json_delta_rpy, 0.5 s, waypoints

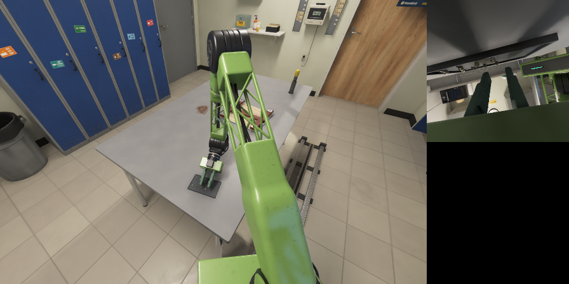R 499 188 28, -81 37 -45, -42 -91 0, 30. Base. Head -5 42. Camera 23 187 748, 74 -7 -67, -9 -100 0

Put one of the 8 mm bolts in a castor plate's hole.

{"arm": {"position": {"x": -11.2, "y": 2.7, "z": -19.5}, "rotation": {"roll": 0.0, "pitch": 0.1, "yaw": -5.6}, "grip": 0.13}, "base": {"forward": 0.2, "left": -0.1, "turn_left": 0.0}, "head": {"pan": 0.1, "tilt": 0.1}}
